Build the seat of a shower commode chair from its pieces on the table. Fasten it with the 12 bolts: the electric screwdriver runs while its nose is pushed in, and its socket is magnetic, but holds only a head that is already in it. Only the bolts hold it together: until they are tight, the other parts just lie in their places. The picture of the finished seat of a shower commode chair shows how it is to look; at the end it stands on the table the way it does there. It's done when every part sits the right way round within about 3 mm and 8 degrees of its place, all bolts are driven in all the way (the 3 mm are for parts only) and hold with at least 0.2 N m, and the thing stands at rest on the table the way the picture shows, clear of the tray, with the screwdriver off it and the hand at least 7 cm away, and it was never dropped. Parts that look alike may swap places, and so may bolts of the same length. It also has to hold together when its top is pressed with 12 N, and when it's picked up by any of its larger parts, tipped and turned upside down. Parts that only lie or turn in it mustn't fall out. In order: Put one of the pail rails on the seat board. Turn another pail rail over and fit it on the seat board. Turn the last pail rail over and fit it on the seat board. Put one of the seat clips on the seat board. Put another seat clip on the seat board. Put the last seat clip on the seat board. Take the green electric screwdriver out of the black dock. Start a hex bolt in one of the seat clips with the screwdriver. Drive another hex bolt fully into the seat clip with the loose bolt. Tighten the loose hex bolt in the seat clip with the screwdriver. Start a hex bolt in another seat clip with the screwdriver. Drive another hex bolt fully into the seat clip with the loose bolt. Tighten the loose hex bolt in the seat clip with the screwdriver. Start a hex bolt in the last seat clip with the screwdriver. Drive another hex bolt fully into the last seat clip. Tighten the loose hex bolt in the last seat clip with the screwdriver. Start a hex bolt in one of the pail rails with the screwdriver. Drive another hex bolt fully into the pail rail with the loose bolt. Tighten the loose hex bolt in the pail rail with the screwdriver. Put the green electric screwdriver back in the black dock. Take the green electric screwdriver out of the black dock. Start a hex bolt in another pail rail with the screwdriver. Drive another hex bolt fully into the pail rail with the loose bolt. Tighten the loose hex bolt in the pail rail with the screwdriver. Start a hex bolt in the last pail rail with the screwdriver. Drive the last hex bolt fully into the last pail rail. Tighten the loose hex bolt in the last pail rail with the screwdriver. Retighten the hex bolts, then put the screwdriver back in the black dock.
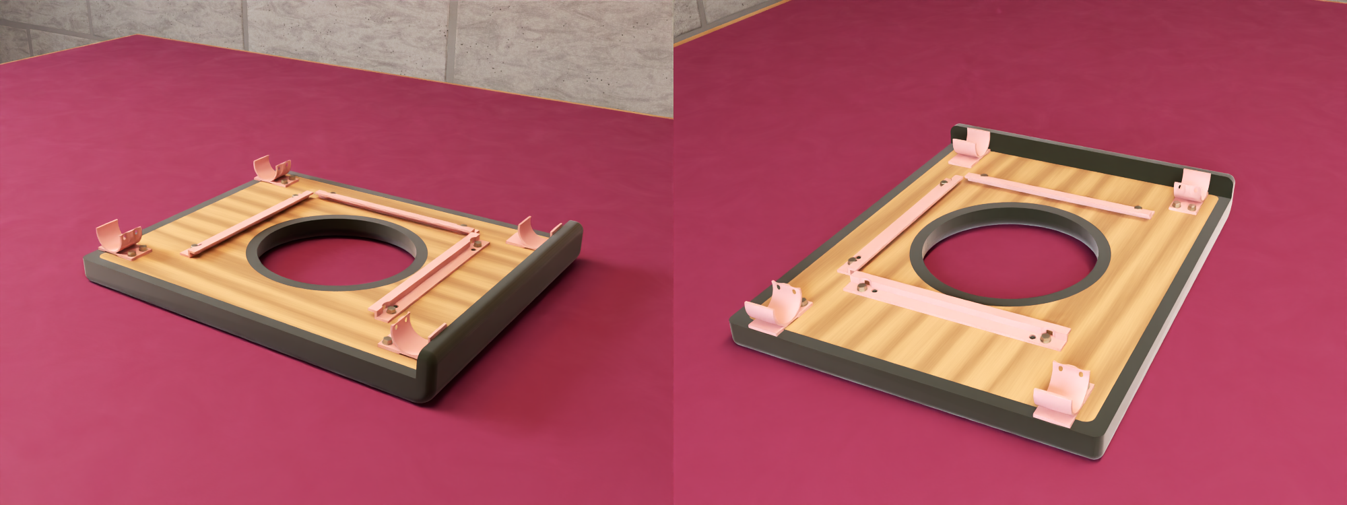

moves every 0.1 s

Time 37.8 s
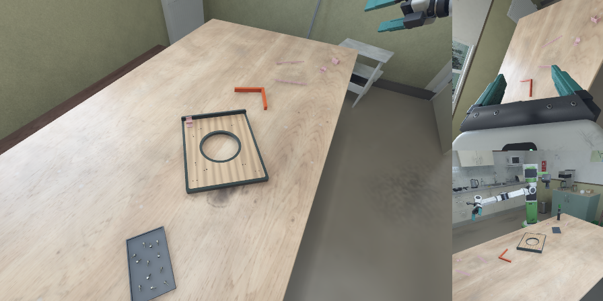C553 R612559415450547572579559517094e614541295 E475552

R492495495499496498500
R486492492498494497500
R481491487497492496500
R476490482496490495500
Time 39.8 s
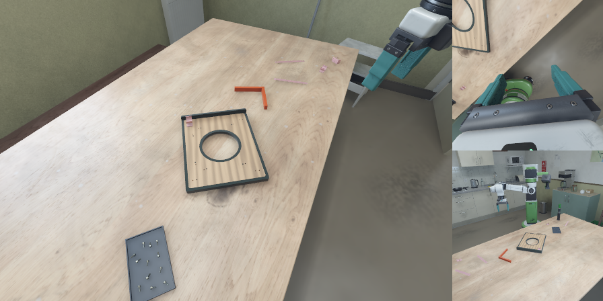C552 R587560346495600501587504549094e634509275 E475552

R505502487497499495500
R502501494
R500500498
R500500499500500500500
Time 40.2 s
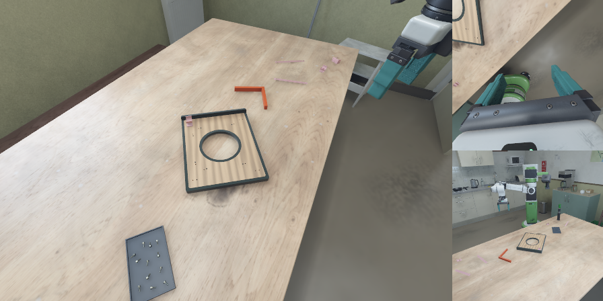C553 R589566338499600499587501549094e635513270 E475552

R500499500
hold
hold
R500500500
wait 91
R500500500500500500460
R496500499500500500460
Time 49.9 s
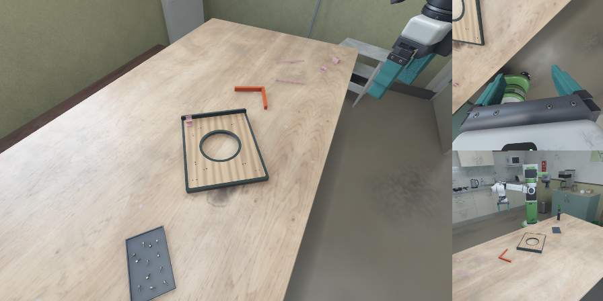C553 R589566338499600499587501549094e635513270 E475552

R489500497500501500460e498503504
R477499494500502500500
R463499491500503500461
R452499489500504500500
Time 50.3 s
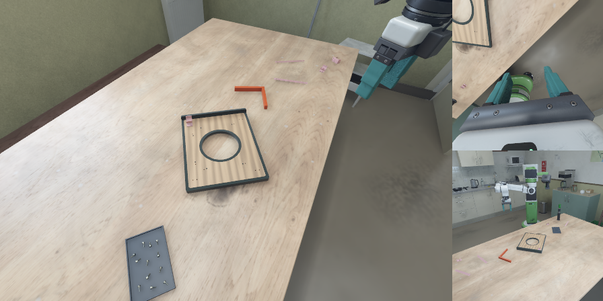C552 R576560339500600499589501546062e632507278 E475552

R446500487500504500500
R444499486500505500500
R444498485500505500500
R445498484500505500500
